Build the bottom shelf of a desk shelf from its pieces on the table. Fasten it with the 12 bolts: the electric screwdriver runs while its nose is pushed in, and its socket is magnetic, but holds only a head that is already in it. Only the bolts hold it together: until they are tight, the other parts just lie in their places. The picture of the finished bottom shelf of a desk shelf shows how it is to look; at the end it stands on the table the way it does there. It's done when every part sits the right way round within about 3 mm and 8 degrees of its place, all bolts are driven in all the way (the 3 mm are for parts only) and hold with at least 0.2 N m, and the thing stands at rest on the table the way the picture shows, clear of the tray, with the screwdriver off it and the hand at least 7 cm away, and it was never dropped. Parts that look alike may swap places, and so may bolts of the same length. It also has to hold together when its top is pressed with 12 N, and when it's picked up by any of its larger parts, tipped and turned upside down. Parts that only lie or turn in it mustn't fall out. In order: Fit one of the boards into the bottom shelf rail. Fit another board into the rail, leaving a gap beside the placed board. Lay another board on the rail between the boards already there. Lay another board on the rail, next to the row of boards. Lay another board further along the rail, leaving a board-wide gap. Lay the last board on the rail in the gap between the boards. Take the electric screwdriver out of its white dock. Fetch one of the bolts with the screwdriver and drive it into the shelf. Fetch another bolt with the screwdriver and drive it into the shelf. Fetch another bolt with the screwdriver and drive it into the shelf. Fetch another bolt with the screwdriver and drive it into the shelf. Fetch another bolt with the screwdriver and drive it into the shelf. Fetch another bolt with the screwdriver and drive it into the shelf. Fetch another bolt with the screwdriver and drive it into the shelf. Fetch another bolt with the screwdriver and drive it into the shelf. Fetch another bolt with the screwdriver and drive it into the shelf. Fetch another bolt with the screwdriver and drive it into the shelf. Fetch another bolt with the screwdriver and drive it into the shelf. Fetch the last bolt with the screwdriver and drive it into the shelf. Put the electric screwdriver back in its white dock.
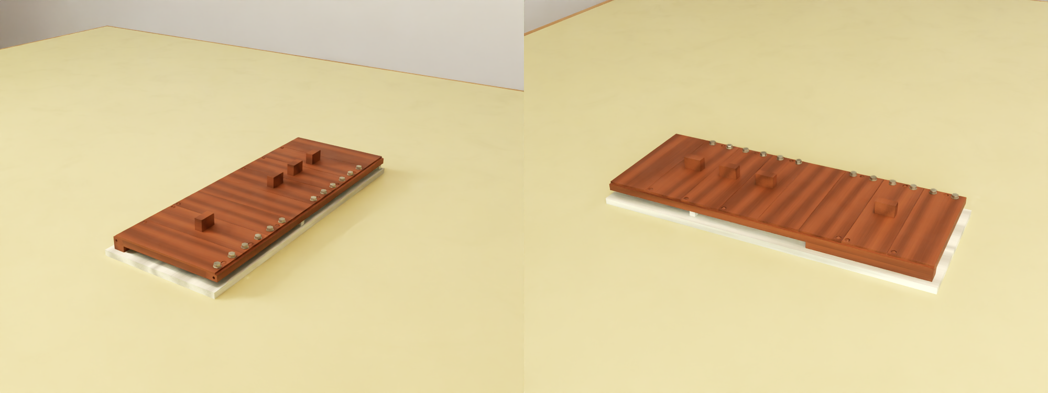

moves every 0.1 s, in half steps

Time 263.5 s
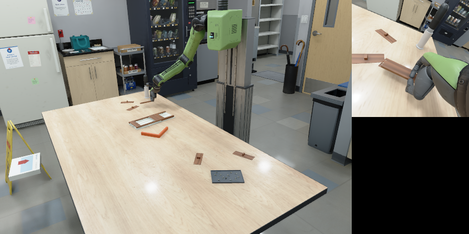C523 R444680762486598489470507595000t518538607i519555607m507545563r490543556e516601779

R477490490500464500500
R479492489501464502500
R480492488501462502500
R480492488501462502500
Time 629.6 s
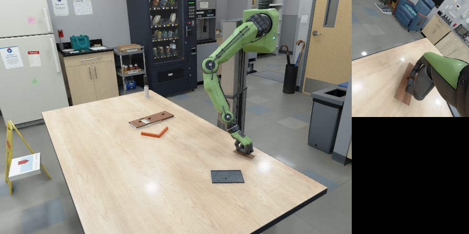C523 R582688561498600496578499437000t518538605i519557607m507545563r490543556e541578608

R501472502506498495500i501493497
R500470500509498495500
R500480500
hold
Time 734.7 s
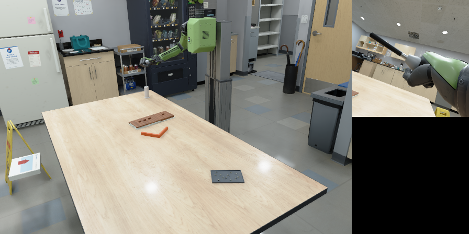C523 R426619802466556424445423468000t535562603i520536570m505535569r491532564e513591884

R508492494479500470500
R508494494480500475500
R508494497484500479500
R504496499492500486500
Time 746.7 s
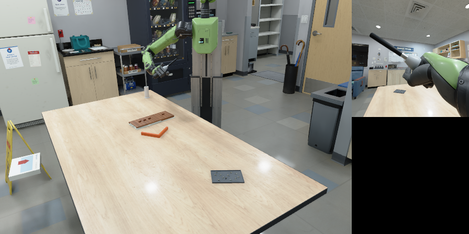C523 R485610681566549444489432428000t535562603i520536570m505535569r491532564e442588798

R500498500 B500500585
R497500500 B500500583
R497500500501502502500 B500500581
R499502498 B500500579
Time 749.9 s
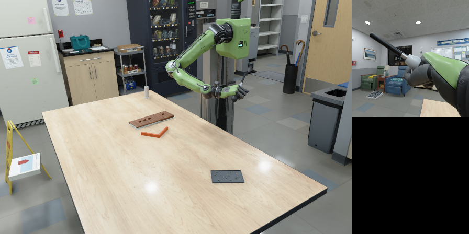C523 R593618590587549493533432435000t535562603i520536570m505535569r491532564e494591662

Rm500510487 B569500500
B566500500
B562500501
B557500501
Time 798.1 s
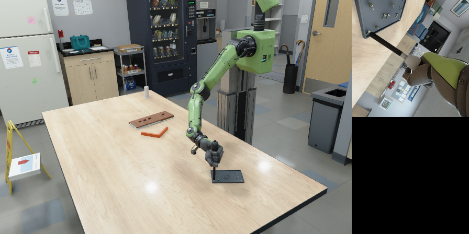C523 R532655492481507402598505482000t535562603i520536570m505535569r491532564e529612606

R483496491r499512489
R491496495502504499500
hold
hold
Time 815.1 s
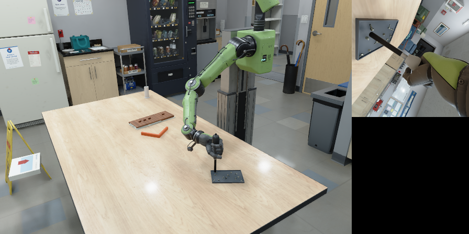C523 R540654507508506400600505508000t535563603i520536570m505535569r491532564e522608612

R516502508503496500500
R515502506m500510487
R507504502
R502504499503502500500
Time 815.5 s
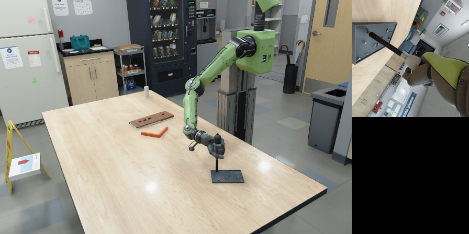C523 R542655508509507401599505510000t535563603i520536570m505535569r491532564e522608613

hold
R500500500500502500500
R498502501
R492502499500502500500
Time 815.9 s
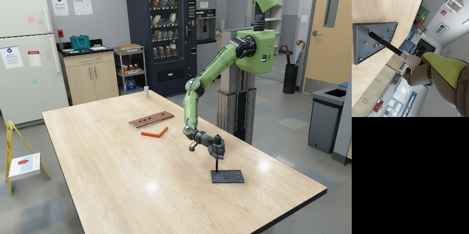C523 R542656508508507401600505508000t535563603i520536570m505535569r491532564e522609613

R482502496
R476502496500504500500
R476502496
R486502501500502500500
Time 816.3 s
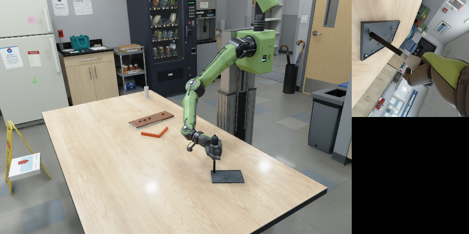C523 R538656507506507400600505506000t535563603i520536570m505535569r491532564e523609612

R494502505i500508487
R496502508501498502500
hold
R498500504498498501500i501508487
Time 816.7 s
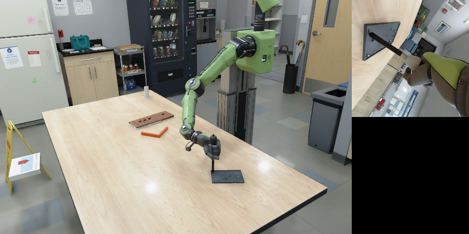C523 R537656508506508401600505507000t535563603i519536570m505535569r491532564e522608612

R500500503
R501500502m501510487
R501498502500498500500
R501496502
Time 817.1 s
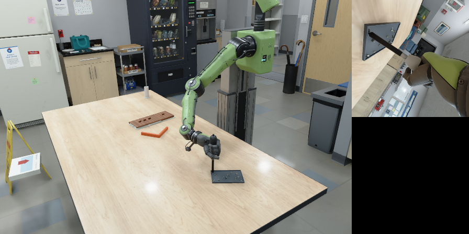C523 R537656508507508401600505508000t535563603i519536570m506535569r491532564e522608613

R502494499500498500500
R502492499
R502490499500498500500m500510487
R493492498500500500500r498512489
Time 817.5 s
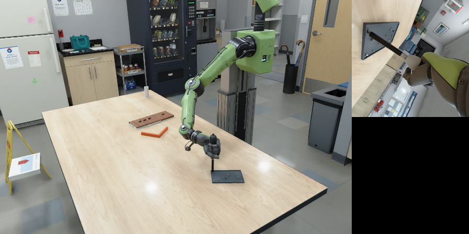C523 R537655508508507401600505509000t535563603i519536570m506535569r491532564e522608612

R482496494500504500500
R485498494i502508487
hold
R500498500
hold
Rm499510487
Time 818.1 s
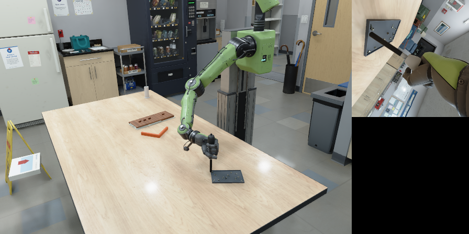C523 R534655507506507400600505507000t535563603i520536570m506535569r490532564e522608611

Ri501508487
Rr499512490
hold
hold
hold
Rm500510487
hold
hold
hold
Rr500512489
hold
hold
Rm500510487
hold
Rr499512490
hold
hold
hold
hold
Rr498512490
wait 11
Rr499512489
hold
hold
hold
hold
Ri501508488
hold
hold
hold
hold
hold
hold
hold
hold
Rr500512490
hold
hold
Rr499512490
hold
hold
hold
hold
Ri501508487
hold
Rr498512490
hold
hold
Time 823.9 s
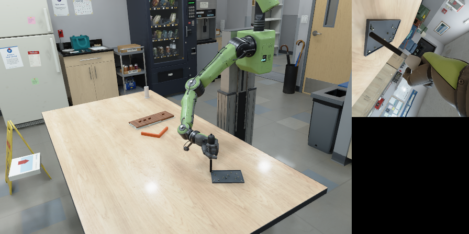C523 R534655507506507400600505507000t535563603i520536570m505535569r491532564e522608611

hold
hold
hold
hold
hold
hold
hold
hold
Rr499512489
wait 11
R504498499
R530494497500496500500
R562488495500494500500
R575490495
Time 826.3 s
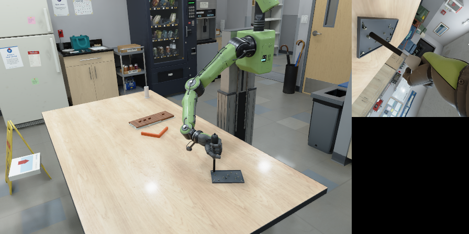C523 R538654507508506401600505508000t535563603i520536570m505535569r491532564e522608612

R570496496
R565502495503504500500
R559506495500506500500
R540504496500506500500r500512490
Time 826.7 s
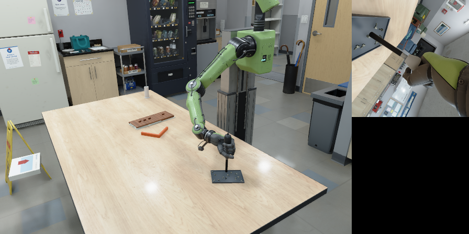C523 R554654505506506400600505507000t535563603i520536570m505535569r491532564e524611614

hold
R501498502
Rr499512490
hold
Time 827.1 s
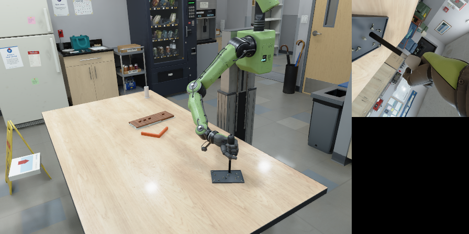C523 R556654505505506400600505505000t535563603i520536570m505535569r491532564e524612614

hold
hold
hold
hold
hold
Rr498512490
hold
hold
hold
Rm501510487
hold
hold
Rm500510487
hold
hold
hold
Rr499512490
hold
hold
hold
hold
hold
Rm499510487
hold
hold
hold
hold
Rm500510487
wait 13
Rr500512489
hold
Rm501510487
hold
hold
Rm500510487r499512490
hold
Rr498512490
hold
hold
hold
hold
Rm499510487
hold
hold
hold
hold
Rm500510487
hold
hold
hold
hold
hold
hold
hold
hold
hold
Rr499512490
Ri502508486
hold
hold
hold
R501498502
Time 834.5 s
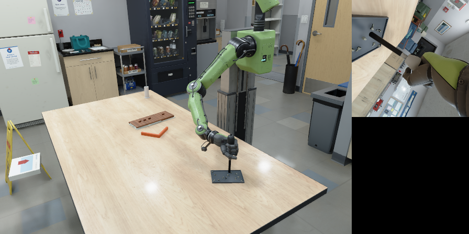C523 R556654505505506400600505505000t535563603i520536570m505535569r491532564e524612614

R511500504503500500500
R519502508m501510487
R515504506i501508487
hold
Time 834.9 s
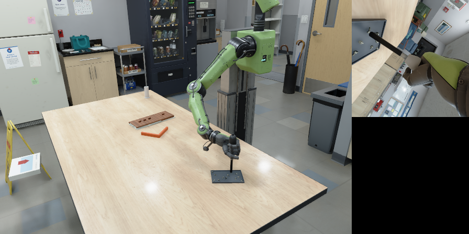C523 R558655506505507400600505505000t535563603i520536570m506535569r491532564e525613615

R500502500m500510487
hold
R500502500502502499500
R501502502
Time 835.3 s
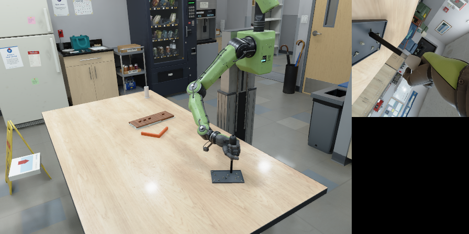C523 R559656505505507400600505505000t535563603i520536570m506535569r491532564e525614615

R508502501500504500500
R517502502
R521502501
R523502500500502500500
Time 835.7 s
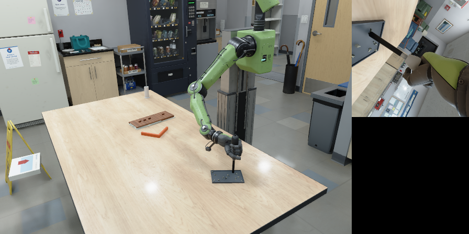C523 R561656506503507400600505503000t535563603i520536570m506535569r491532564e526614616

R523502500m499510487
R523502500500502500500
R522502498500502500500
R522502498
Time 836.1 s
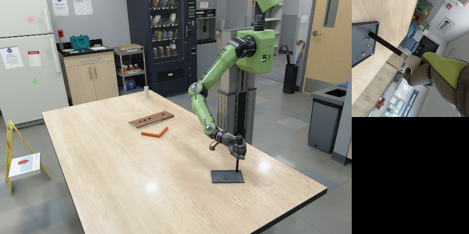C523 R566656506501507400600505502000t535563603i520536570m505535569r491532564e527616617

R517502502m500510487
R508502504
R505500506
R505502506499498498500
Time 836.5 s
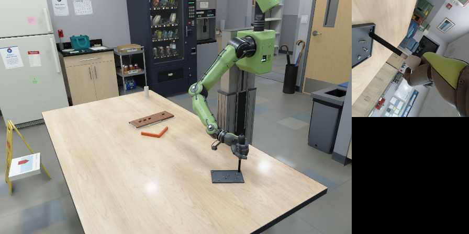C523 R568656507502507400600505502000t535563603i520536570m505535569r491532564e527617617

hold
hold
R499500498
R499498498
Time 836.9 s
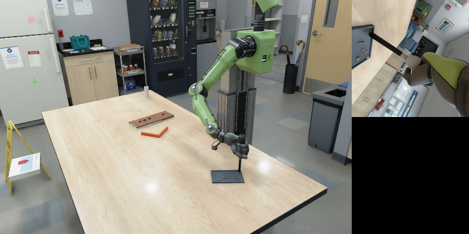C523 R568656507502507400600505503000t535563603i520536570m505535569r491532564e527617618

R500496500
R502494499500498500500
R502492499
R500490500m501510487
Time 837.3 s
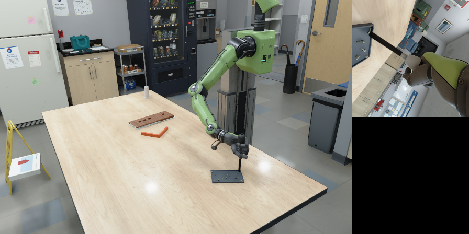C523 R568655507503507400600505504000t535563603i520536570m505535569r491532564e527616617

R492492496
R485494494i501508487
R488496494
Rm500510487
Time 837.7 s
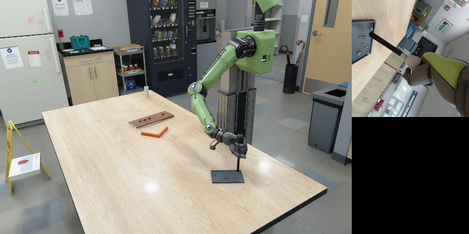C523 R566654506503507400600505504000t535563603i520536570m506535569r491532564e526615616

hold
hold
hold
hold
hold
hold
Rm499510487
hold
hold
hold
hold
hold
hold
Rm500510487
hold
R500498500
hold
Rr500512489
hold
hold
Rr499512490
hold
hold
hold
hold
hold
hold
Rm500510487r498512490
hold
hold
hold
hold
hold
hold
hold
Rr499512490
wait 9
Ri501508488
hold
hold
hold
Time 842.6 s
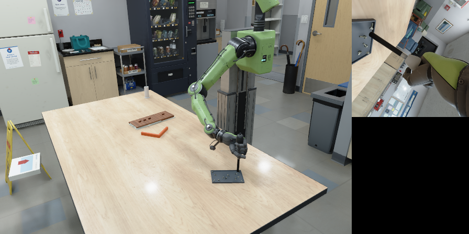C523 R566654506503507400600505504000t535563603i520536570m505535570r491532564e526615616

hold
hold
hold
hold
hold
Rm501510487
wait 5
Rm500510487
hold
hold
Ri501508487
hold
Rm499510488
hold
hold
Rm500510487
hold
hold
Rr500512490
hold
hold
Rr499512490
hold
hold
Ri502508487
hold
hold
Rr498512490
Ri501508487
hold
hold
hold
hold
Rm500510486
R501492502500498500500
R501486502502496499500
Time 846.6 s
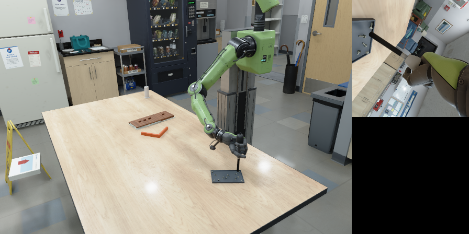C523 R566654506504506400600505505000t535563603i520536570m505535569r491532564e526615616

R497486500507500499500
R492494496515504496500r499512489
R487500493522510493500
R483502491527516492500
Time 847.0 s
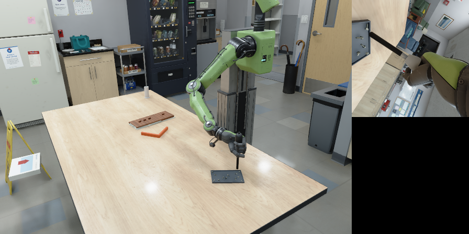C523 R564653505500518402600501500000t535563603i520536570m505535569r491532564e523612615

R478504492528520491500
R475506494530522489500
R473506498529522488500r499512490
R474506500527524489500
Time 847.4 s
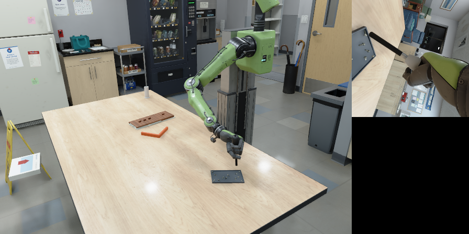C523 R558656503487538408599494484000t535563603i520536570m505535569r491532564e521607614

R473508501525526490500
R471508502524526489500
R471508505523528490500
R471508508521528488500
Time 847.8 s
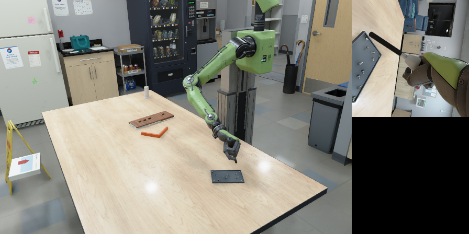C523 R551659504473553420593492464000t535563603i520536570m505535569r491532564e518604613

R470508511520530490500i501508487
R469510512519530488500
R467510513517532489500
R465510514515532491500
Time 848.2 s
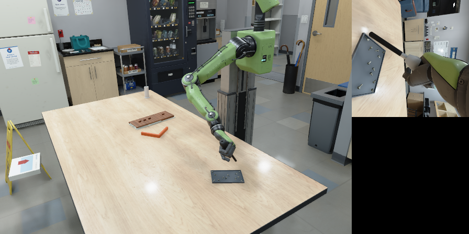C523 R544662507462565435581490443000t535563603i520536570m505535569r491532564e517601613

R467510516514532489500
R466510519513534490500
R468508520511534491500
R466508521511534491500
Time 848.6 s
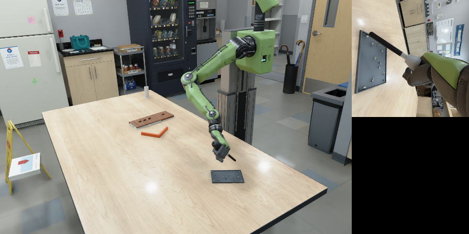C523 R536665511453573451564490424000t535563603i520536570m505535569r491532564e516599613

R464508523508534491500
R466508524508536491500
R465508527507536492500
R465508530507536492500
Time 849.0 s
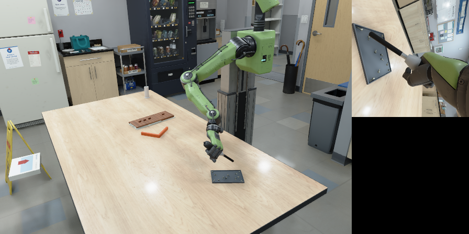C523 R528667516447578467542491410000t535563603i520536570m505535569r491532564e515598613

R463508531504536492500
R463508531502536493500
R465508533502536496500
R466508534502536496500
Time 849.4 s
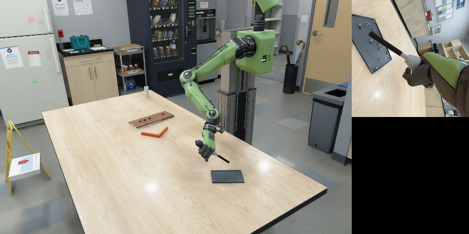C523 R520669523444581483517490402000t535563603i520536570m505535569r491532564e514597614

R465508537499536496500
R465508537499536496500
R464508538498538497500
R465508540498538497500
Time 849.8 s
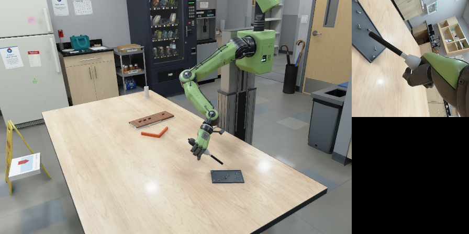C523 R512671532443582496490488401000t535563603i520536570m505535569r491532564e513596615

R466508541496536498500
R468508543494536499500
R468506543494536499500
R469504545494536502500r499512491
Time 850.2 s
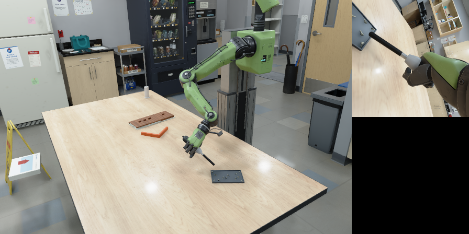C523 R505672541444582507465484408000t535563603i520536570m505535569r491532564e513597617

R468504547494536502500
R468504547492536503500
R470504549491536505500
R470504549491536505500
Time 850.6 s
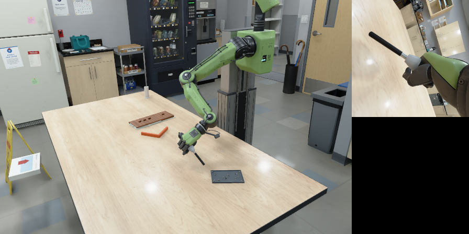C523 R499673551444581517443477422000t535563603i520536570m505535569r491532564e513599620

R476502544492530506500r499512490
R481500535494522505500m501510487
R489500521497512502500
hold
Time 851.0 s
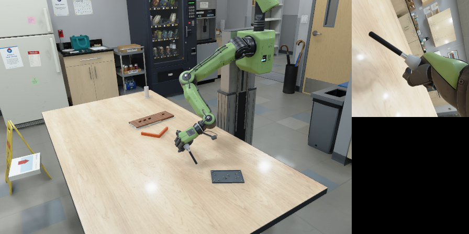C523 R495674558444580521433472431000t535563603i520536570m506535569r491532564e513600621

R501500502500502500500m500510487
hold
R502498499499500498500
hold
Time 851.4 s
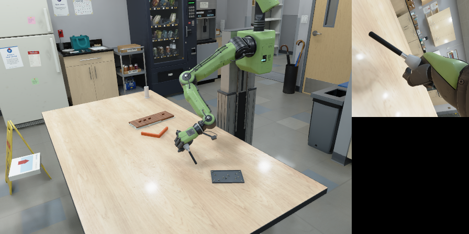C523 R495674558444580521433471431000t535563603i520536570m506535569r491532564e513600621

hold
R504500499 B500500504
R513496490500498497500 B500500516
R529492472501494494500 B500500534
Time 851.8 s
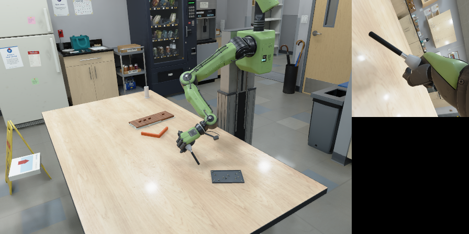C523 R499673553444581519436472429000t535563603i520536570m506535569r491532564e514600620

R548486458501488492500 B500500550
R557484453503486490500 B500500561
R553486461504488492500 B500500566
R537492479502492493500 B500500564
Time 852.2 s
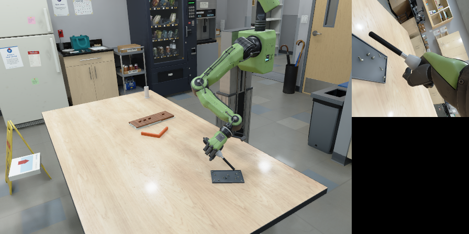C523 R530671530445583508453476415000t535563603i520536570m506535569r491532564e528603601

R512496496500496497500m499510487 B500500555
R485502509498502501500 B500500540
R459508522495510504500 B500500521
R439514529494514505500
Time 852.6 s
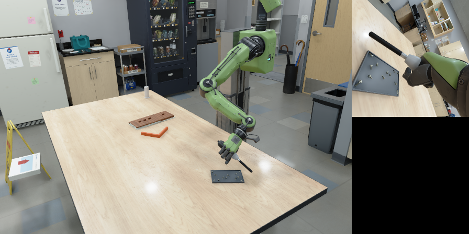C523 R545672523443582501461475411000t535563603i520536570m505535569r491532564e538602591

R438514531494514505500
R454510526497510502500m500510487
R477506516
R492502506500502500500
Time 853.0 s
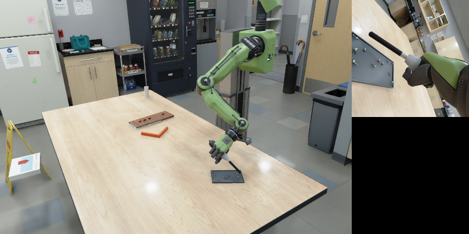C523 R536674527441581503457472414000t535563603i520536570m505535569r491532564e534600593

hold
hold
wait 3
R501498502m501510487
hold
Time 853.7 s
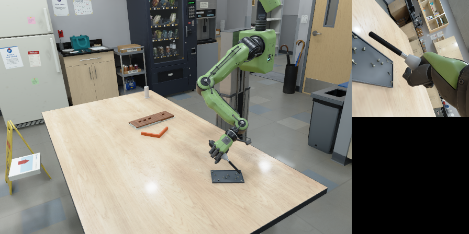C523 R536674527441581503457471415000t535563603i520536570m505535569r491532564e534599593

hold
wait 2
R502502499
R504510495501502494500m500510487
R504518495502502493500
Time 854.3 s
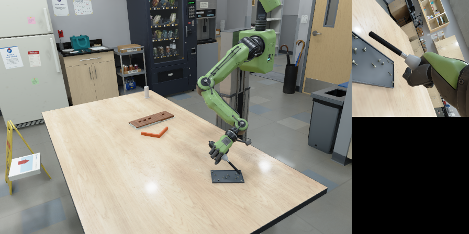C523 R536675527442582504456472415000t535563603i520536570m506535569r491532564e535600594

R501526502505502494500
R499524506506500495500
R499514506
R502504503r498512489
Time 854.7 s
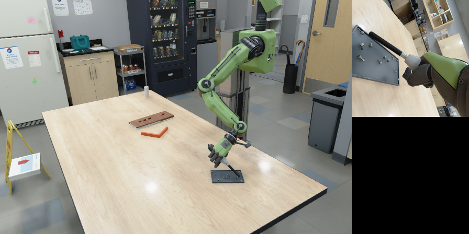C523 R536679527444582506455476414000t535563603i520536570m506535569r491532564e536604595

hold
hold
hold
Rm499510487r499512490
hold
hold
hold
Rm500510487
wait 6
Rm501510487
hold
hold
hold
Rr499512491
hold
hold
